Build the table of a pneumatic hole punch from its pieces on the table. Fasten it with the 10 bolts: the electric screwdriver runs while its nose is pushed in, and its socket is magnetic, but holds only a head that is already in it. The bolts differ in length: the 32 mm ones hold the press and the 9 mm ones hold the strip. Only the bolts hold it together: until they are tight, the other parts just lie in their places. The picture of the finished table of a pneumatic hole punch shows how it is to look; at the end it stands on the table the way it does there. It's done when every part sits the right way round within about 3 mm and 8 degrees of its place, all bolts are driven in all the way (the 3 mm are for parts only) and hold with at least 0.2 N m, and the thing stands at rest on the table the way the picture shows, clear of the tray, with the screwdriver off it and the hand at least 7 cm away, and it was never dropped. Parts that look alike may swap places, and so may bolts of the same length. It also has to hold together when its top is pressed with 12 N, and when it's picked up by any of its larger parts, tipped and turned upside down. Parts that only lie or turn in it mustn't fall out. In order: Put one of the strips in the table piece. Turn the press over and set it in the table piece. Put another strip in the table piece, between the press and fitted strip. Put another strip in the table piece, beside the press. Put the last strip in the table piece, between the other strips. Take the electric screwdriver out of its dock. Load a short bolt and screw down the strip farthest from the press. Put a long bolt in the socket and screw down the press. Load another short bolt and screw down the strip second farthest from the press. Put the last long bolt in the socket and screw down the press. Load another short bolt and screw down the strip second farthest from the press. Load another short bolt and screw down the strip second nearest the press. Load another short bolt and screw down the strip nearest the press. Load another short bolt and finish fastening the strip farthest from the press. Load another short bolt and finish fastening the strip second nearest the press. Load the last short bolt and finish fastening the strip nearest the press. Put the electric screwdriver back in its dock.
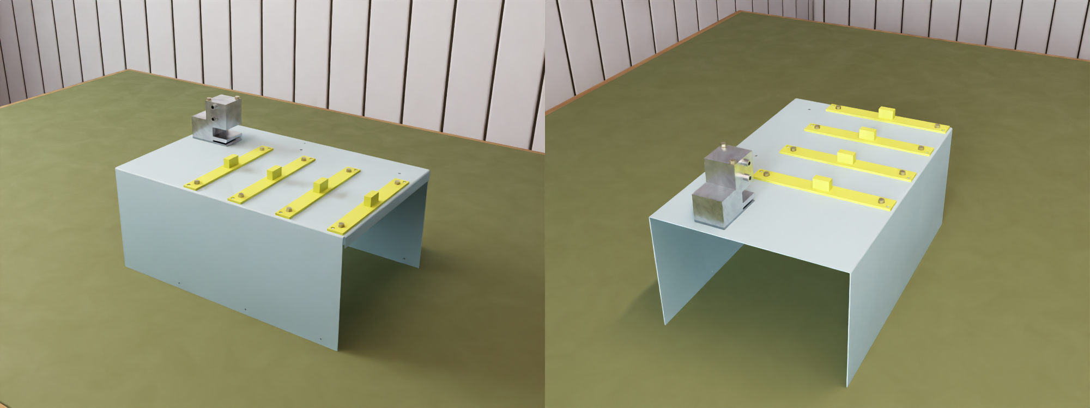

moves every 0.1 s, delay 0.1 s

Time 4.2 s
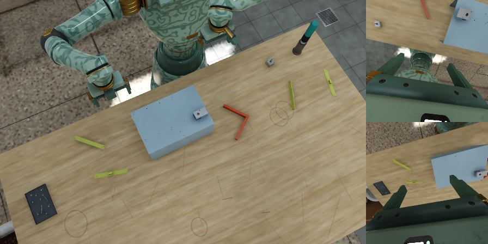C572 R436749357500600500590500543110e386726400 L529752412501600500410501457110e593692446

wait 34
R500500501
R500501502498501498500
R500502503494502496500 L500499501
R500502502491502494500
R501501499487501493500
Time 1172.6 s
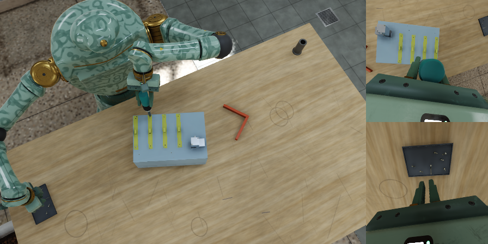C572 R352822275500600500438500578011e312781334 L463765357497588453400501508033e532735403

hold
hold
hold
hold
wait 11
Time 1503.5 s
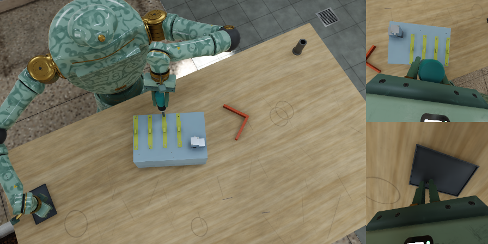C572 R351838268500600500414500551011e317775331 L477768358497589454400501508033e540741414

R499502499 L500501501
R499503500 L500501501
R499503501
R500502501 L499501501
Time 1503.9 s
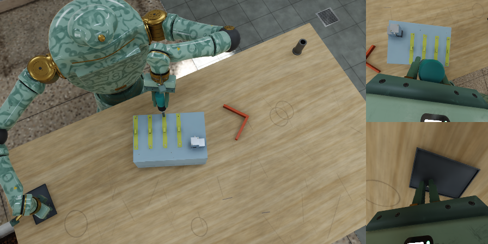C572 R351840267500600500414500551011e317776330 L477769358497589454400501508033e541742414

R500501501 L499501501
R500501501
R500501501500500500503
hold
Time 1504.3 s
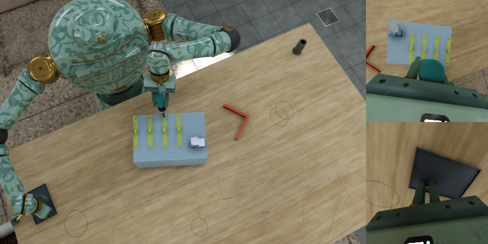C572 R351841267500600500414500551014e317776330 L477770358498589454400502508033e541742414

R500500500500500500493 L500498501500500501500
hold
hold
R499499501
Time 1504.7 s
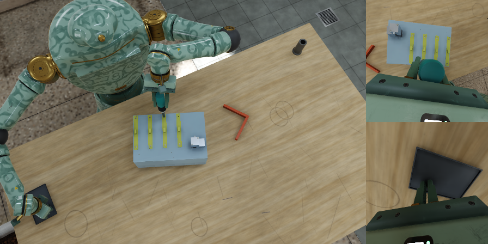C572 R351841267500600500414500551006e318776330 L477770358497589454400501508033e541742414

R499499501500500500497
hold
hold
R500499501500500500506
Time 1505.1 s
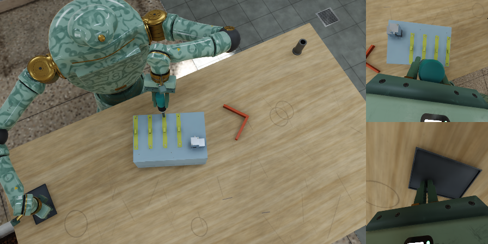C572 R351841267500600500414500551006e317776330 L477769358497589454400501508033e541742414

R499498500
R496499498
R494500497
R494500498
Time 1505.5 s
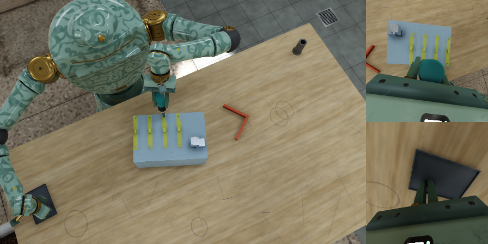C572 R349841266500600500414500551006e318776330 L477769358497589454400501508033e541742414

R496499498
R498499499
R500500500500500500514
R500500501500500500505
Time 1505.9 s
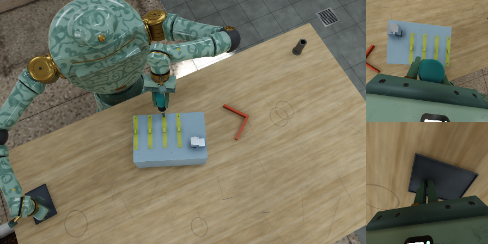C572 R348841266500600500414500551006e318776330 L477769358497589454400501508033e541742414

hold
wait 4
R499498500
R499496501
R499493501500498500500
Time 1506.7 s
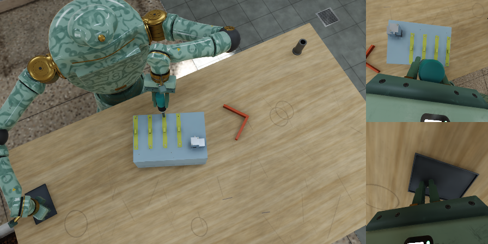C572 R348841266500600500414500551011e318776330 L477770358497589454400501508033e541742414

R499492502500494500500
R500495505500485500500
R501498508500477500500
R502498509500474500500
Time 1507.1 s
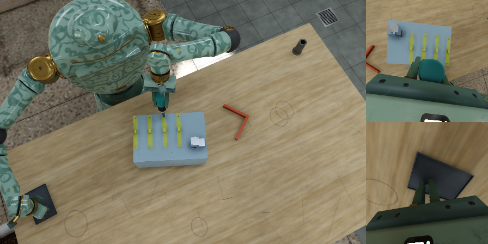C572 R348838267500600500409500541011e317775331 L477769358497589454400501508033e541742414

R501498509500475500500
R501498508500478500500
R500498506500482500500
R500499504500488500500
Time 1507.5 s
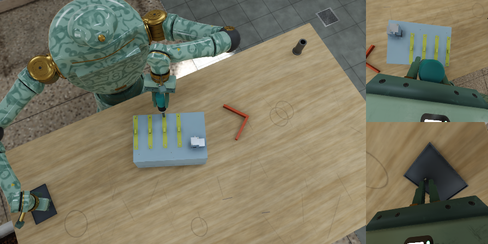C572 R349838270500600500400500506011e314774332 L477769358497589454400501508033e541742414

R500499503500493499500
hold
hold
hold
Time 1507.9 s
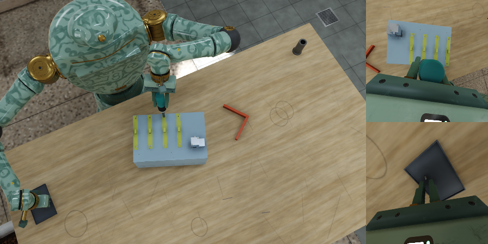C572 R349838271501600500400501493011e313773333 L477769358497589454400501508033e541742414

hold
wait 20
R500501500 L499499502
R500502499500499500500 L499500502
R500502499 L500500501
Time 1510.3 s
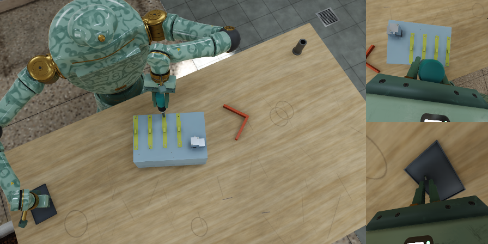C572 R349838271501600500400501493011e313773333 L477770358497589454400501508033e541742414

R501502500500498500500 L500500500
R501503500
R500503500 L499500501
R500503500
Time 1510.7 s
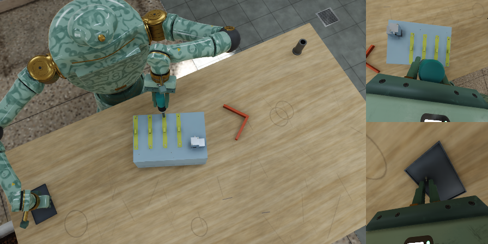C572 R349839271501600500400501491011e314774332 L477770358497589454400501508033e541742414

R500503500
R500502500
R499501500
hold
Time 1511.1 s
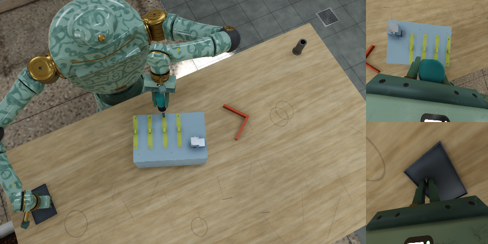C572 R349841270501600500400501491011e314775332 L477770358497589454400501508033e541742414

R500500501
R500500501500500500497
R500500501500500500506
R500500501500500500500
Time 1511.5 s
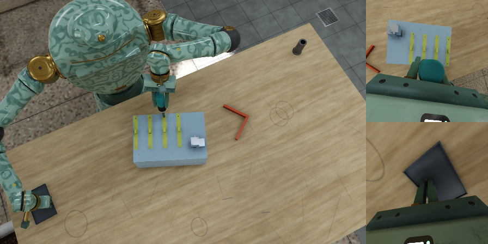C572 R349841270500600500400500491007e314775332 L477770358497589454400501508033e541742414

hold
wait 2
R500500501500500500503
R500500501500500500503
R500500500500500500496
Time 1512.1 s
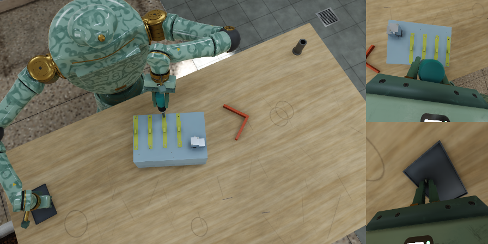C572 R349841271500600500400500491010e314775332 L477770358497589454400501508033e541742414

hold
hold
hold
R500500500500500500495
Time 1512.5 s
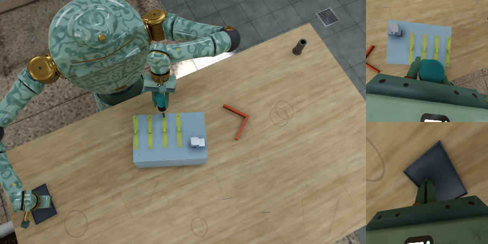C572 R349841271500600500400500491003e314775332 L477770358497589454400501508033e541742414

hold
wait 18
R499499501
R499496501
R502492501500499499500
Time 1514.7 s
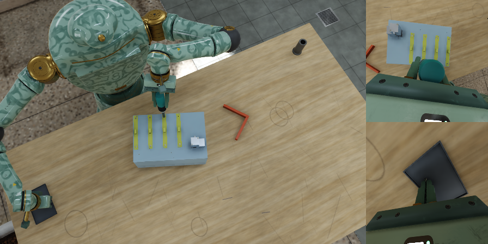C572 R349841271500600500400500491002e314775332 L477770358497589454400501508033e541742414

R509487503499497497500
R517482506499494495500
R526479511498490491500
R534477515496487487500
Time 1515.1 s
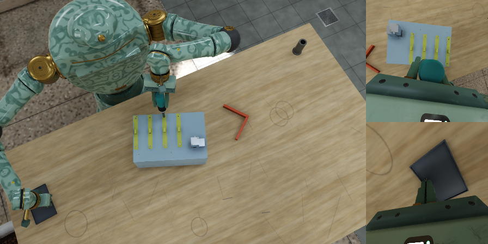C572 R353836272504600499401504486002e313773333 L477770358497589454400501508033e541742414

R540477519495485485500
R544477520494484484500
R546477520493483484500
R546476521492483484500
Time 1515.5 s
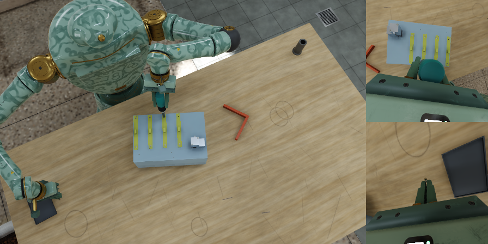C572 R372825280528596494411523461003e308772337 L477770358497589454400501508033e541742414

R546476522491484484500
R546476522490485484500
R546477521489485484500e499499502
R546477520488485484500
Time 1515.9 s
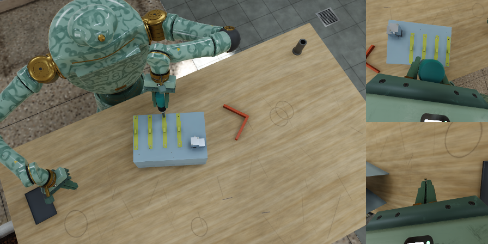C572 R389816288547588491427533441002e307772338 L477770358497589454400501508033e541742414

R546477520487486484500
R546477521487487484500
R547475520485487484500 L499502501
R546474521484488485500 L499503501
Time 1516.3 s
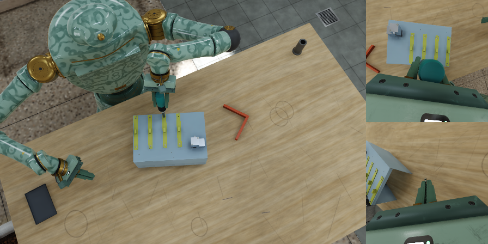C572 R408807296568573488449534421002e308773337 L477770358497589454400501508033e541742414

R545476521484489485500 L499504501
R545477521483490485500 L499505501
R546475521482491485500e520512487 L499505501
R545473521483492486500
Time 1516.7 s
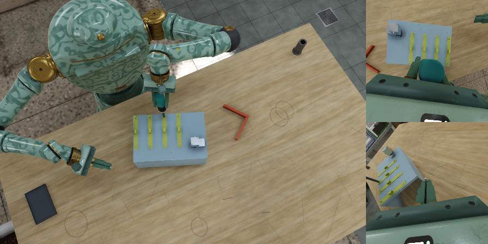C572 R428797305583553485469522407002e314778334 L477771358498588453400502508033e541742414

R542476519485493488500 L500503500
R537481515487495490500
R532489509491497493500
R526495504495498495500
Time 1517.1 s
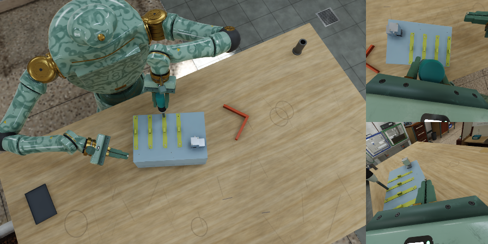C572 R446787312593534484482504402002e325784327 L477771358497588453400501508033e541743414

R517499501 L500504500
R509500500
hold
hold
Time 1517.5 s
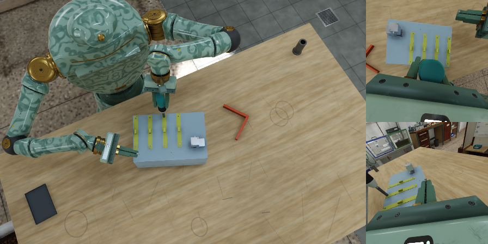C572 R454786313594529484484500401002e333788325 L477771358497588453400501508033e541743414

hold
hold
hold
hold
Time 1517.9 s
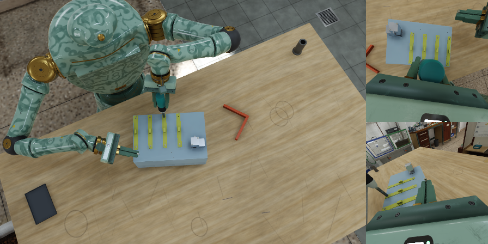C572 R454786313594529484484500401002e333788325 L477771358497588453400501508033e541743414

hold
hold
hold
hold
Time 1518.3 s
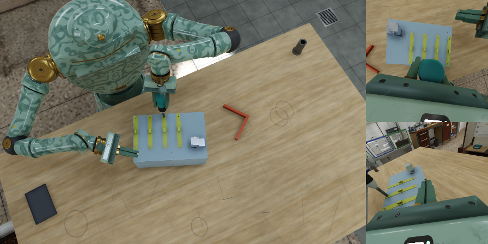C572 R454786313594529484483500401002e333788325 L477771358497589454400501508033e541743414

hold
L500503501
hold
hold
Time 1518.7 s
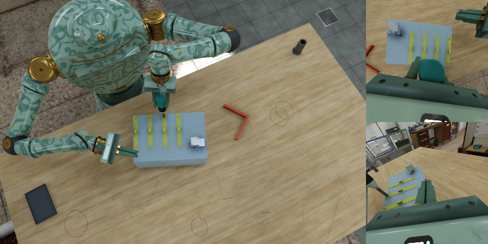C572 R454786313594529484483500401002e333788325 L477771358497588453400501508033e541744415

hold
hold
hold
hold
